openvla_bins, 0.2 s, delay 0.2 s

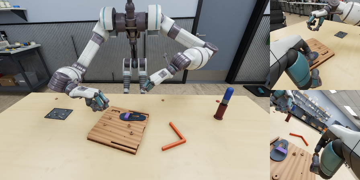R -165 105 614, 47 83 30, 81 -27 -53, 4, tips 24 41 133, 26 76 135, 9 55 80. L 78 -8 763, -42 58 70, 66 -34 67, 16, tips 24 -32 133, 26 -84 136, 9 -54 92. Base. Camera 550, -3 -85 -52

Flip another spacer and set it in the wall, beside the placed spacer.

134 145 130 138 113 149 0 128 128 128 128 128 128 128 128 128 153 133 149 112 145 113 36 128 128 128 128 128 128 128 128 128 128 128 128
